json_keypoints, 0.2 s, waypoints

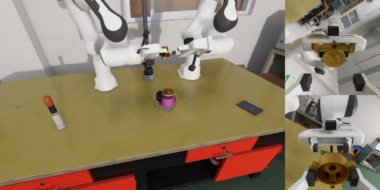R 423 -20 352, 0 100 0, 87 0 50, 49. L 419 61 351, 1 -100 0, 86 0 51, 64. Camera 1067 -222 563, -82 12 -56, 18 98 -4
{"right": {"points": [422.1, -139.8, 352.2, 392.4, -19.8, 334.7, 452.7, -19.9, 369.1]}, "left": {"points": [417.6, 180.5, 352.0, 454.9, 60.7, 372.8, 382.1, 60.3, 330.1]}}

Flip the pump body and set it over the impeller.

{"right": {"points": [422.8, -139.8, 352.5, 396.0, -19.8, 337.2, 449.3, -19.7, 367.6]}, "left": {"points": [417.8, 177.2, 352.6, 455.2, 57.4, 373.3, 382.3, 57.0, 330.7]}}
